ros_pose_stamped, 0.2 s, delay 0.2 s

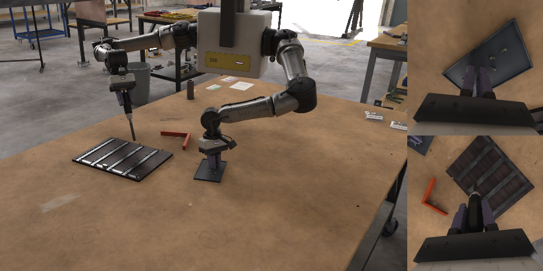R 476 -288 193, 34 39 -86, 76 -65 1, 27. L 516 97 18, 11 14 -98, 78 -63 0, 10. Base. Camera 1660 472 705, -85 -31 -43, -35 94 2
right_pose: {position: {x: 0.4759, y: -0.2881, z: 0.1929}, orientation: {x: -0.874, y: -0.406, z: -0.244, w: 0.108}}
right_gripper: {position: 0.0270}
left_pose: {position: {x: 0.5158, y: 0.0967, z: 0.0182}, orientation: {x: -0.899, y: -0.428, z: -0.081, w: 0.037}}
left_gripper: {position: 0.0099}
base: {forward: 0.0000, left: 0.0000, turn_left: 0.000}

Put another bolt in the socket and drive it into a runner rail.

right_pose: {position: {x: 0.4759, y: -0.2884, z: 0.1933}, orientation: {x: -0.874, y: -0.406, z: -0.244, w: 0.108}}
right_gripper: {position: 0.0000}
left_pose: {position: {x: 0.5158, y: 0.0967, z: 0.0172}, orientation: {x: -0.899, y: -0.428, z: -0.082, w: 0.037}}
left_gripper: {position: 0.0015}
base: {forward: -0.0001, left: -0.0002, turn_left: 0.000}
